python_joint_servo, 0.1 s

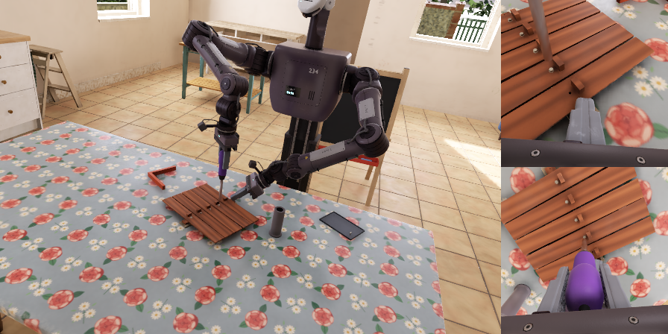R joints 114 34 -124 105 -66 14 22, 475 -164 204, 0 0 -100, -70 -72 0, 35. L joints 66 19 -122 95 3 -22 -106, 408 -133 30, 32 -69 -64, -91 -42 0, 0. Torso joints 758. Base. Camera 1495 277 781, -84 -28 -46, -37 92 12
right.servo_j([1.998, 0.594, -2.163, 1.832, -1.151, 0.248, 0.385])
right.gripper.move(0.035)
left.servo_j([1.153, 0.339, -2.121, 1.665, 0.059, -0.392, -1.845])
left.gripper.move(0.000)
torso.move(0.758)
base.move(0.000, 0.000, 0.000)

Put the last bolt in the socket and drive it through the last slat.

right.servo_j([2.068, 0.616, -2.114, 1.894, -1.218, 0.301, 0.419])
right.gripper.move(0.000)
left.servo_j([1.184, 0.387, -2.124, 1.739, 0.040, -0.416, -1.845])
